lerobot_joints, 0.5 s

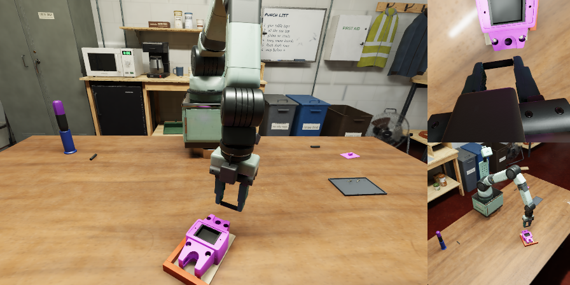R joints -12 49 -8 101 9 32 26, 485 13 865, -3 -3 -100, -45 -89 4, 43. Camera 877 -56 1187, -91 6 -41, 5 100 3
{"j1.pos": -12.0, "j2.pos": 49.4, "j3.pos": -8.3, "j4.pos": 101.3, "j5.pos": 8.6, "j6.pos": 31.5, "j7.pos": 25.7, "grip.pos": 45}

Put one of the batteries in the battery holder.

{"j1.pos": -5.4, "j2.pos": 57.0, "j3.pos": -8.9, "j4.pos": 89.2, "j5.pos": 9.3, "j6.pos": 35.6, "j7.pos": 23.9, "grip.pos": 38}
